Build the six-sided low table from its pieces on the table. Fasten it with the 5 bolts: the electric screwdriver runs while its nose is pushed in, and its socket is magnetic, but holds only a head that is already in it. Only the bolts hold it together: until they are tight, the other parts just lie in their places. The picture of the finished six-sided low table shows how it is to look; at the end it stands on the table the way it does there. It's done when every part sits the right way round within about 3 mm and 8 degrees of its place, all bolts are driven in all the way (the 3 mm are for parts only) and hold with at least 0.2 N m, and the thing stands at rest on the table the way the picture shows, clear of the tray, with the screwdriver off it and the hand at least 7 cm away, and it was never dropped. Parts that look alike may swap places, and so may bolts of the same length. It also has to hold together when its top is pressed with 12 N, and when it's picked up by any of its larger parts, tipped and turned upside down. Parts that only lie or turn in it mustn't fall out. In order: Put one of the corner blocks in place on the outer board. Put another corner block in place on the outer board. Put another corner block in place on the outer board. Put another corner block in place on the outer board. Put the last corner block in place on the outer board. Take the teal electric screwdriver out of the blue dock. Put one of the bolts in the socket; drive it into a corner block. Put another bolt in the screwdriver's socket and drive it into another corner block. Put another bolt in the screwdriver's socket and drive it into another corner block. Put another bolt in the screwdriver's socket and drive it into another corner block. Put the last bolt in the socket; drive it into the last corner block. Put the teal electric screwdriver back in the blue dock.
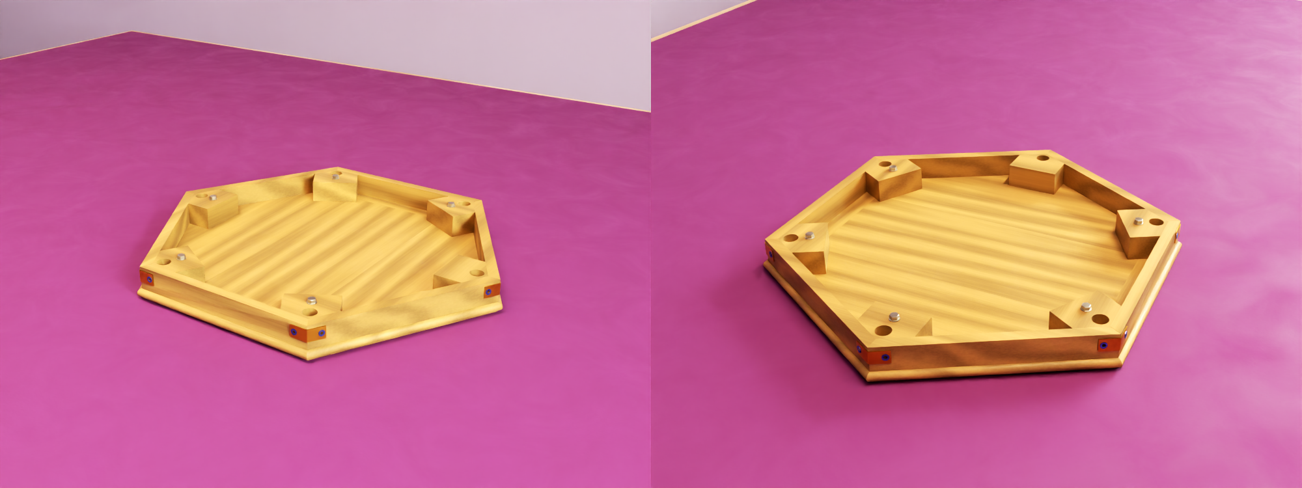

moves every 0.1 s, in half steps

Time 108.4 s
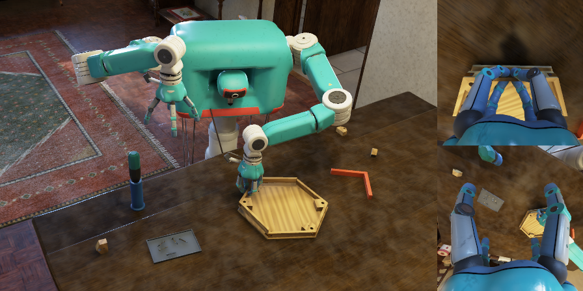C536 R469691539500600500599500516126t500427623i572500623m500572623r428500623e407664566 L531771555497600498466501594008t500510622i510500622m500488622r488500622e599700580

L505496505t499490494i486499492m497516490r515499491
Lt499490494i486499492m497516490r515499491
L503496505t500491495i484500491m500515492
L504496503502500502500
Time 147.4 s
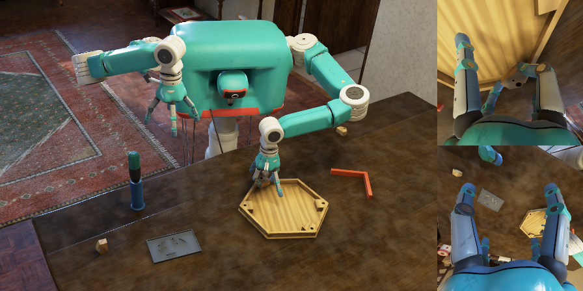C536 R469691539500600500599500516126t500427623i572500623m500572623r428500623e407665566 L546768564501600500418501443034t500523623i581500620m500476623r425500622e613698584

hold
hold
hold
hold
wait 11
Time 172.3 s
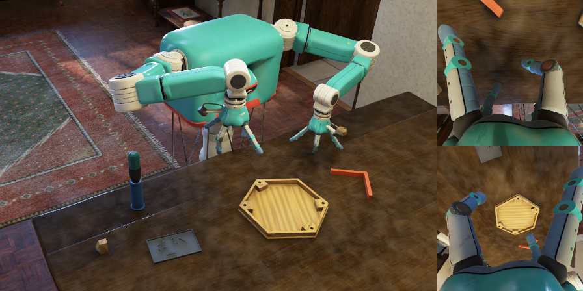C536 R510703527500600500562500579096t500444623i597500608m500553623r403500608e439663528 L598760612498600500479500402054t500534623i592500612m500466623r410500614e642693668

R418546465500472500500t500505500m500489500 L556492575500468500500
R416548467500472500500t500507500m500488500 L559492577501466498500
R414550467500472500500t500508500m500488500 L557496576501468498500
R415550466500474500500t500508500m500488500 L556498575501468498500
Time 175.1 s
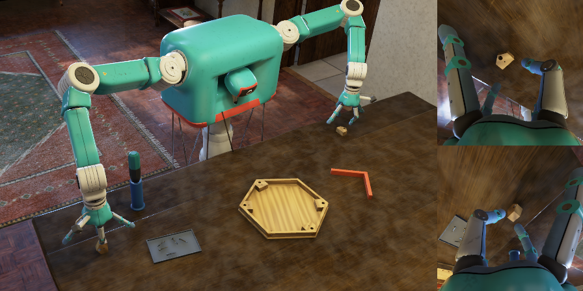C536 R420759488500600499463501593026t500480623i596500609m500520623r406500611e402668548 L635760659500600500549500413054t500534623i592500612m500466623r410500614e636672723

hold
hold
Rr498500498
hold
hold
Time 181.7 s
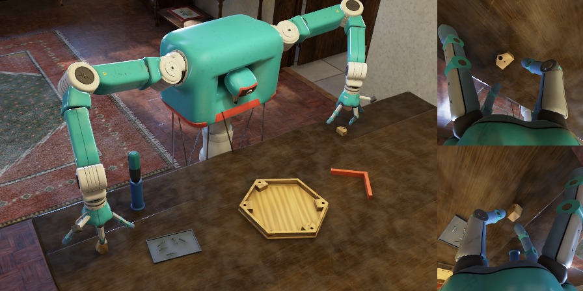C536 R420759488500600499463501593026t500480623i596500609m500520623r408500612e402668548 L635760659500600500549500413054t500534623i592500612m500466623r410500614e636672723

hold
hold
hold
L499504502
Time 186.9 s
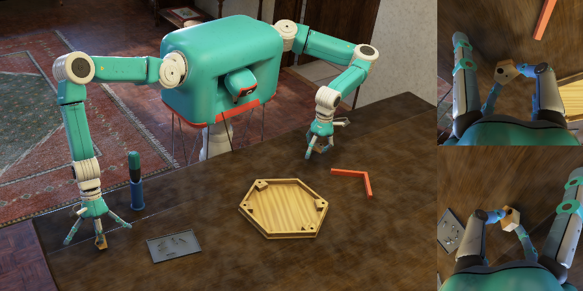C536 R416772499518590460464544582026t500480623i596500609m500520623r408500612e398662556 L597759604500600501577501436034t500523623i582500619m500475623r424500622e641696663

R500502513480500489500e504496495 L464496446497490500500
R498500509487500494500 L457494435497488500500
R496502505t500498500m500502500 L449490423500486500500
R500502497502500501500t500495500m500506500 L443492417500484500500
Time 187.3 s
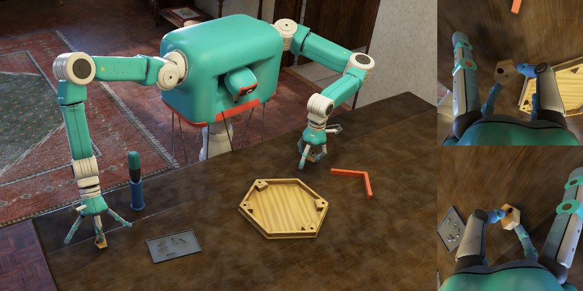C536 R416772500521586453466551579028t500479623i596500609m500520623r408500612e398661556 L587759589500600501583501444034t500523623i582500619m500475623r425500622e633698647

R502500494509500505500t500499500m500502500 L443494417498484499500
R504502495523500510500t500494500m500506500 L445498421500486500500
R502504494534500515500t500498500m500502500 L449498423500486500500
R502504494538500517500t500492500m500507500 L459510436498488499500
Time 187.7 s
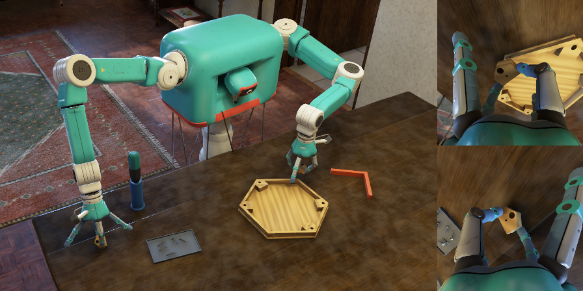C536 R416774499513595470462532587038t500474624i596500609m500525623r408500612e398663554 L575759571500600502588501453034t500523623i583500619m500475623r425500622e619699631

R501502496534500515500t500499500m500502500 L469526455497492500500
R501502498530500514500t500493500m500507500 L482532478
R502502501526500513500t500499500m500502500 L494530495
R498502503524500511500t500495500m500505500 L499520502
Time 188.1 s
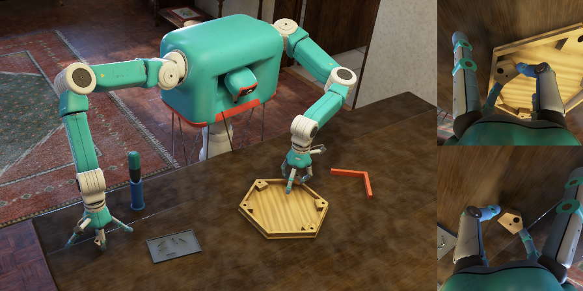C536 R416775499505599490460511591048t500469624i596500609m500530624r408500612e399669551 L572766567500600501590501456034t500523623i583500619m500475623r425500622e612703626

R498500503521500509500
R498500503513500506500 L499498502
hold
hold
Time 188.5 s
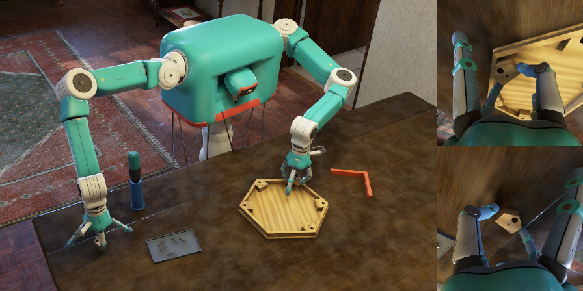C536 R416776499500600500460500592053t500467624i596500609m500533624r408500612e399673550 L572767567500600500590501456034t500523623i583500619m500475623r425500622e612704626

hold
R499496502
hold
hold
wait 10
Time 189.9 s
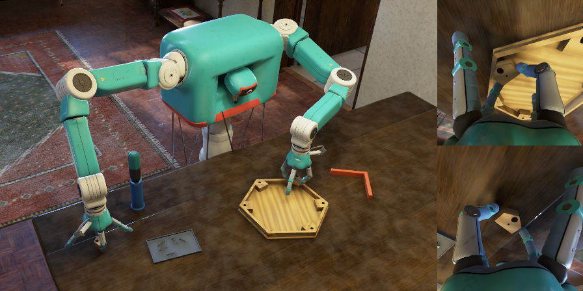C536 R416776499500600500460500592054t500466624i596500609m500533624r408500612e399673550 L572767567500600500590501456034t500523623i583500619m500475623r425500622e612704626

hold
hold
hold
hold
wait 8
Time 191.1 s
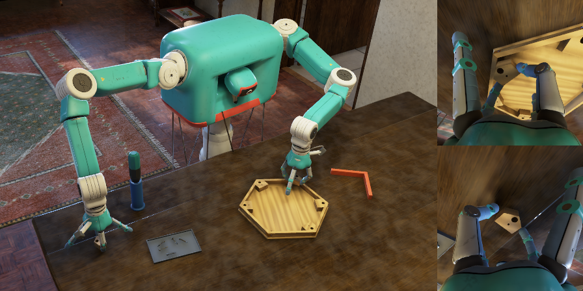C536 R416776499500600500460500592054t500466624i596500609m500533624r408500612e399673550 L572767567500600500590501456034t500523623i583500619m500475623r425500622e612704626

hold
hold
hold
hold
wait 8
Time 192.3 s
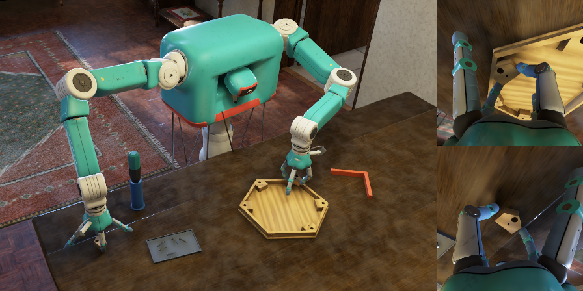C536 R416776499500600500460500592054t500466624i596500609m500533624r408500612e399673550 L572767567500600500590501456034t500523623i583500619m500475623r425500622e612704626

R502496501
R508494503500504500500
R513492506497506500500
R509494505
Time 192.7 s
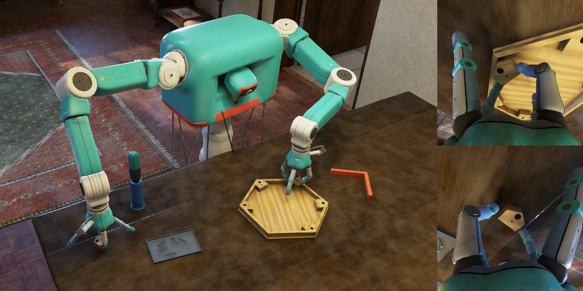C536 R418775500500600499462501593054t500466624i596500609m500533624r408500612e399672550 L572767567500600500590501456034t500523623i583500619m500475623r425500622e612704626

R503496502
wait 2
Rt500505500m500495500
Rt500506500m500494500
Rt500506500
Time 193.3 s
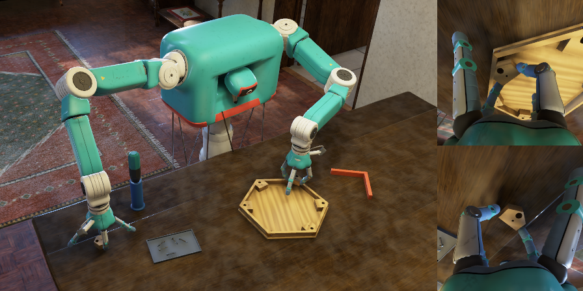C536 R418775500500600499462501593050t500469624i596500609m500531624r408500612e399672550 L572767567500600500590501456034t500523623i583500619m500475623r425500622e612704626

Rt500506500m500494500
Rt500506500m500494500
Rt500506500m500494500
Rt500504498m500495498
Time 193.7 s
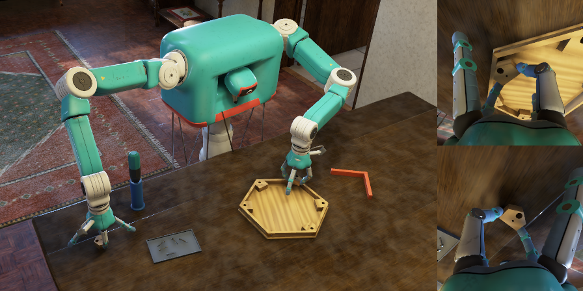C536 R418775500500600499462501593037t500475624i596500609m500526624r408500612e399672550 L572767567500600500590501456034t500523623i583500619m500475623r425500622e612704626

Rt500510495i497500503m500485493r498500498
Rt500516492i495500504m500477488r501500500
Rt500518491m500474487r503500502
Ri495500504m500475488r504500503
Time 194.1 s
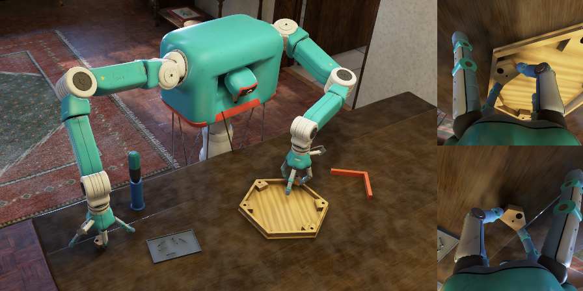C536 R418775500500600499462501593035t500476623i592500612m500524623r411500615e399672550 L572767567500600500590501456034t500523623i583500619m500475623r425500622e612704626

Ri495500504
Rt500517492i494500504r501500501
Ri494500504
Ri494500504
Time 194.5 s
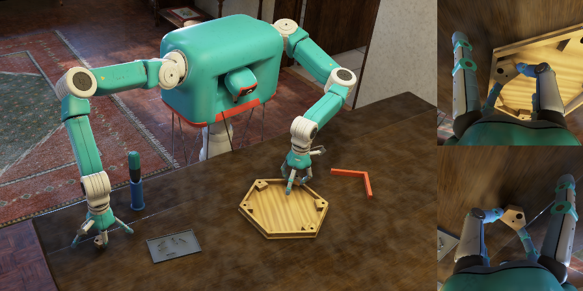C536 R418775500500600499462501593034t500477623i586500616m500524623r415500618e399672550 L572767567500600500590501456034t500523623i583500619m500475623r425500622e612704626

Ri494500503
Ri494500503
Rr501500500
Ri495500502
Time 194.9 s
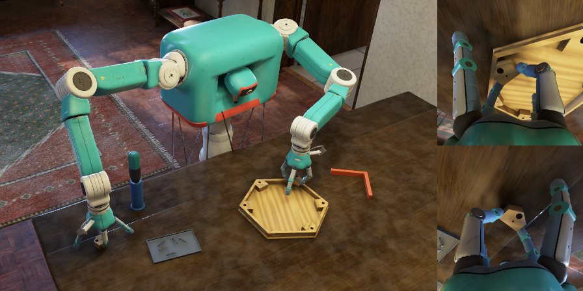C536 R418775500500600499462501593034t500477623i579500620m500524623r415500618e399672550 L572767567500600500590501456034t500523623i583500619m500475623r425500622e612704626

Ri496500502
Rr503500502
Rr505500503
hold
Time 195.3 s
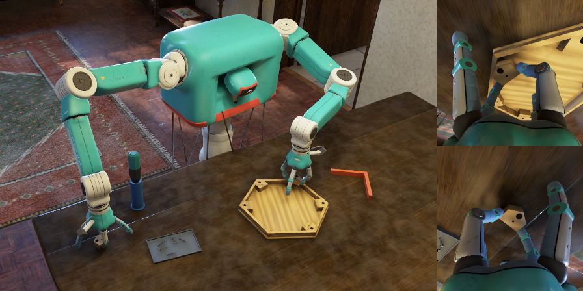C536 R418775500500600499462501593034t500477623i576500622m500524623r418500619e399672550 L572767567500600500590501456034t500523623i583500619m500475623r425500622e612704626

Rr502500501
Rr501500500
Rr501500500
Rr502500501
Rr503500501
hold
hold
hold
Rr501500500
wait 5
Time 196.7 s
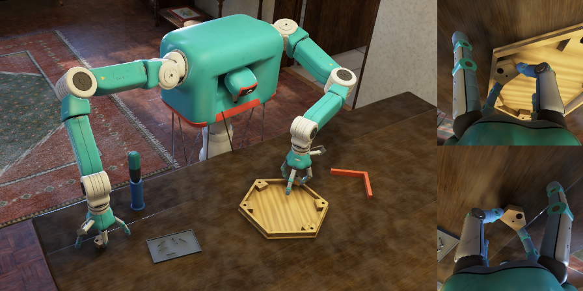C536 R418775500500600499462501593034t500477623i576500622m500524623r425500622e399672550 L572767567500600500590501456034t500523623i583500619m500475623r425500622e612704626

hold
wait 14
L500500500501498498500
L501510498501496498500
L501516498500494500500
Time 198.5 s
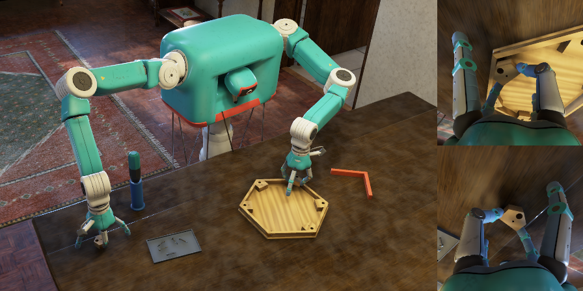C536 R418775500500600499462501593034t500477623i576500622m500524623r425500622e399672550 L572768567500600501590500457034t500523623i583500619m500475623r425500622e611704626

L501518498
L502514501
L502510504
L502504504
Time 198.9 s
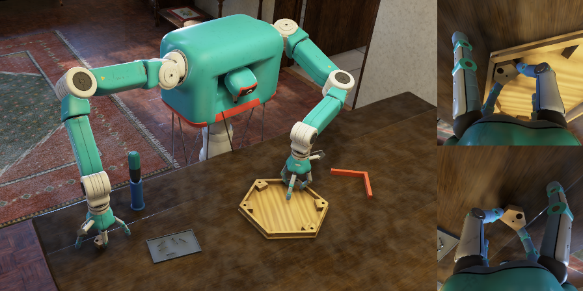C536 R418775500500600499462501593034t500477623i576500622m500524623r425500622e399672550 L573772567500600501591501459034t500523623i583500619m500475623r425500622e611706627

hold
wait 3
L500496503
L501498506498502499500
L501498508
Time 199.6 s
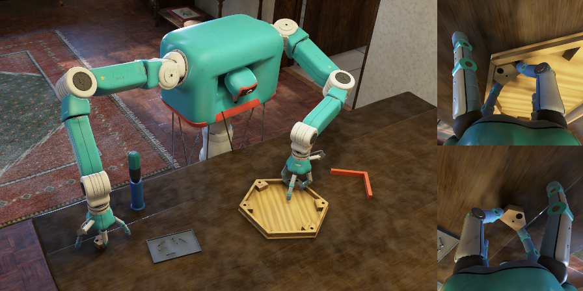C536 R418775500500600499462501593034t500477623i576500622m500524623r425500622e399672550 L573772567500600501591500458034t500523623i583500619m500475623r425500622e611706627

L499498507
L499500504
Rt500515493 L502500501
L503500502
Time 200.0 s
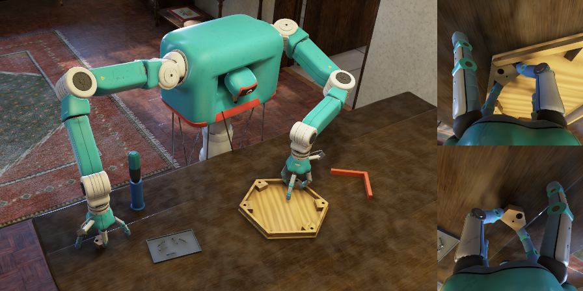C536 R418775500500600499462501593031t500478622i576500622m500522622r425500622e399672550 L573773568500600500591500458030t500521622i583500619m500477622r425500622e612707627

L500498503
L499498504
L500498503
L502498501
L500498500
hold
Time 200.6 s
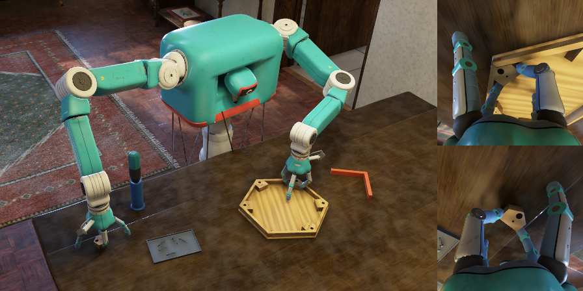C536 R418775500500600499462501593031t500478622i576500622m500522622r425500622e399672550 L573773568500600500591500458030t500521622i583500619m500477622r425500622e612707627

L500498500
hold
L499498502
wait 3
Lt500487494m500520491
Lt500494498i501500500m500509497
Lt500501500m500499500
Lt500502500m500498500
Lt500503500m500497500
Li499500501
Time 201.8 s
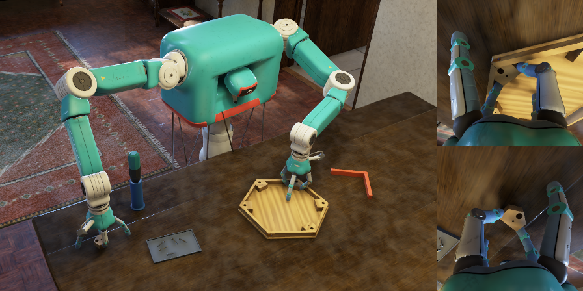C536 R418775500500600499462501593031t500478622i576500622m500522622r425500622e399672550 L573774568500600500591500458037t500524623i583500619m500474623r425500622e612707627

Lt500503500i500500501m500498500r499500499
Li505500497m500499500r492500496
Lt500503500i509500494m500498500r487500493
L498494499t500504500i508500495m500497500r486500492
L498490496t500504500m500497500r489500493
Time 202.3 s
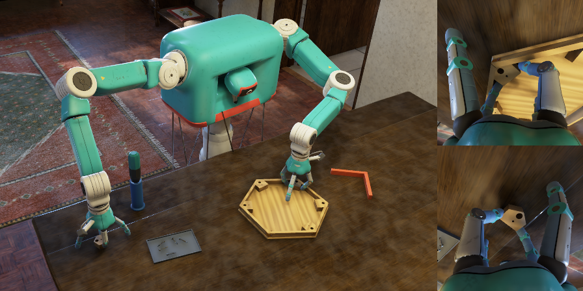C536 R418775500500600499462501593031t500478622i576500622m500522622r425500622e399672550 L573774568500600500591500458043t500528623i589500615m500472623r414500617e611707627

L498480496i505500496r491500493
L498472499r493500494
L498460499
L497450500i503500497
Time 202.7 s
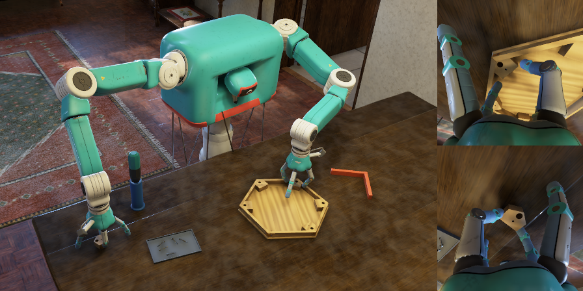C536 R418775500500600499462501593031t500478622i576500622m500522622r425500622e399672550 L573769567500600500591500458047t500531623i593500612m500470623r407500611e612704627

L499452502i503500497
L499460502i503500497
L499474502i502500498
hold
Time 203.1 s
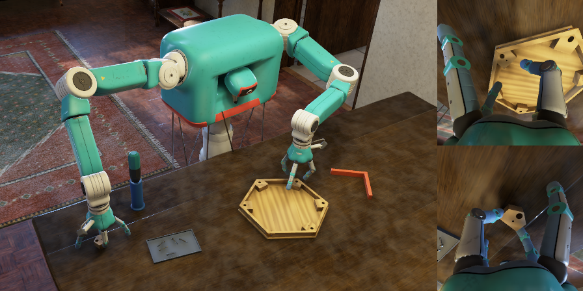C536 R418775500500600499462501593031t500478622i576500622m500522622r425500622e399672550 L572760567500600500591500458047t500531623i593500612m500470623r407500611e613700626

hold
Li502500498
Li502500498
Li502500498
Li502500498
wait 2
Li504500497
hold
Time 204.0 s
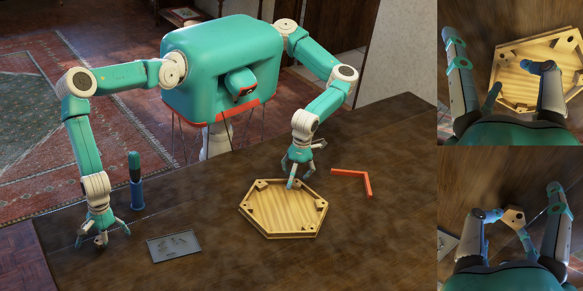C536 R418775500500600499462501593031t500478622i576500622m500522622r425500622e399672550 L572760567500600500591500458047t500531623i591500613m500470623r407500611e613700626

hold
Li503500497
Li503500497
Li503500497
Li502500498
hold
hold
Li502500498r497500497
Li502500498
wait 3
Li504500497
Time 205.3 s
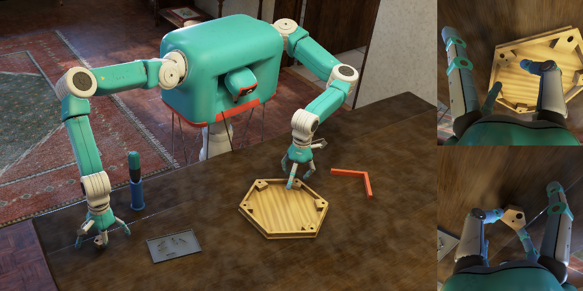C536 R418775500500600499462501593031t500478622i576500622m500522622r425500622e399672550 L572760567500600500591500458047t500531623i590500614m500470623r407500611e613700626

hold
hold
Li503500497
Li503500497
Li503500497
Li502500498
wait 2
Li502500498
Li502500498
Li502500498
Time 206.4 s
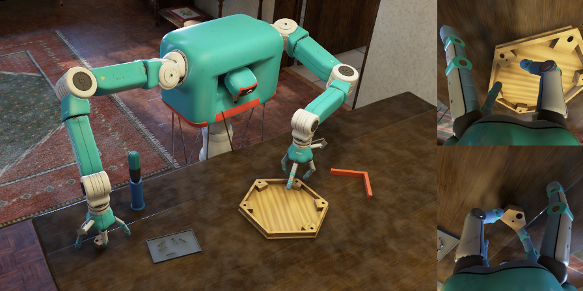C536 R418775500500600499462501593031t500478622i576500622m500522622r425500622e399672550 L572760567500600500591500458047t500531623i591500613m500470623r407500611e613700626

hold
hold
Li504500497
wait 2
Li503500497
Li503500497
Li503500497
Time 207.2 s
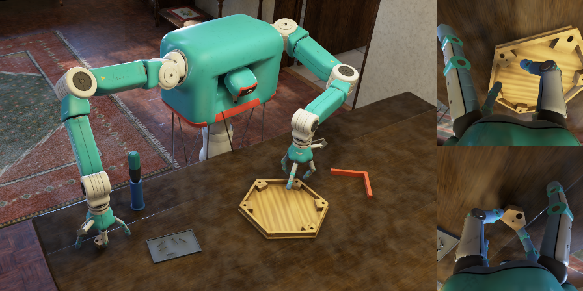C536 R418775500500600499462501593031t500478622i576500622m500522622r425500622e399672550 L572760567500600500591500458047t500531623i592500612m500470623r407500611e613700626

Li502500498
hold
hold
Li502500498
Li504500496
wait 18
R499482502 L508486509
R500454503 L522468520
R516432502500498500500 L538452533
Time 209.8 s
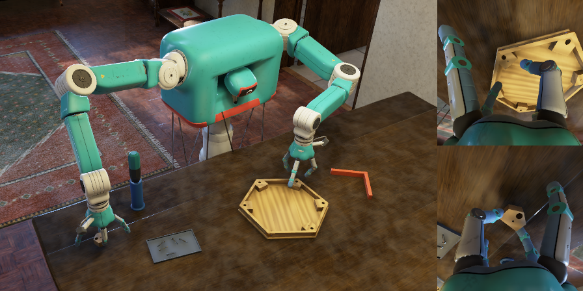C536 R418773500500600499462501593031t500478622i576500622m500522622r425500622e399669551 L574758568500600500591500458047t500531623i592500612m500470623r407500611e616698628

R541428507502494501500 L549442544
R565444511502490501500 L554438548
R585472512501486498500 L554434548
R594492513501484498500 L555434546
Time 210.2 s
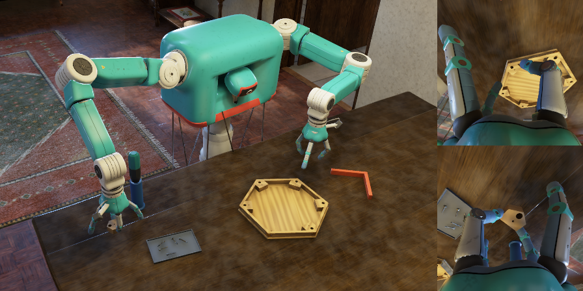C536 R429760502499600500457500590031t500478622i576500622m500522622r425500622e400665552 L585746577500600500591500458047t500531623i592500612m500470623r407500611e627691638

R597498513500484500500 L559434547
R597496513500484500500 L560434550
R597494513500484500500 L557434550
R598494514500484500500 L555432549
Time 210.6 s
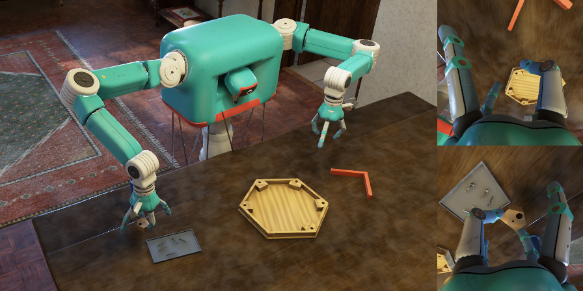C536 R453760505500600500445500583031t500478622i576500622m500522622r425500622e403674546 L599730589500600500591500458047t500531623i592500612m500470623r407500611e637683651

R598496514500484500500 L557434548
R601496514498484499500 L554438545502500501500
R601494514498484499500 L544446540
R600492513500484500500 L537454534
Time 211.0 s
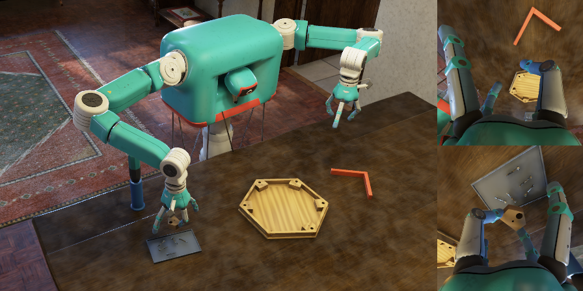C536 R476760508500600500435500576031t500478622i576500622m500522622r425500622e412687537 L611718599500600500591500458047t500531623i592500612m500470623r407500611e641676663

R598492514500484500500 L529462528
R597496516500484500500 L518474519
R597500516500484500500 L508486509
R598498514501484498500
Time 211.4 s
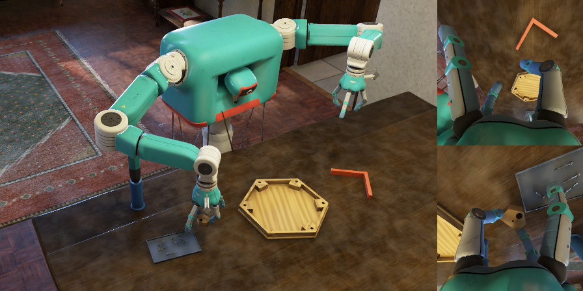C536 R498760511500600500426500567031t500478622i576500622m500522622r425500622e429697529 L615712603500600500591500458047t500531623i592500612m500470623r407500611e643674668

R600492513500484500500
R601490514498484499500
R599492517498484499500
R595496519500484500500
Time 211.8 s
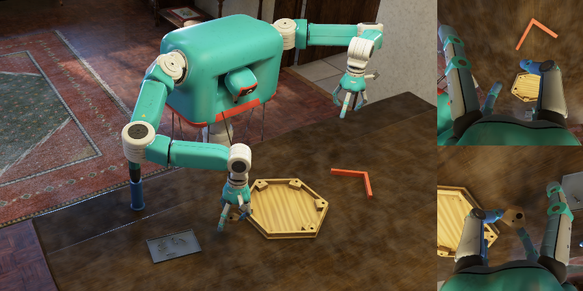C536 R520759514500600500418500558031t500478622i576500622m500522622r425500622e449702525 L616712603500600501591500458047t500531623i592500612m500470623r407500611e643674668

R594498516500484500500
R591498514500484500500
R591500514498484499500
R578508511498488499500
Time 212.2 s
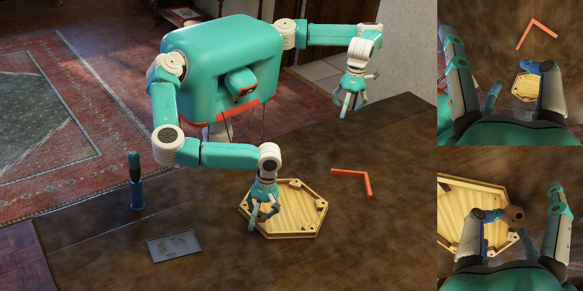C536 R541760517499600500412499547031t500478622i576500622m500522622r425500622e469704526 L616712603500600501591500458047t500531623i592500612m500470623r407500611e643674668

R555522508498492499500
R530532504
R510532500501498498500
R500522500
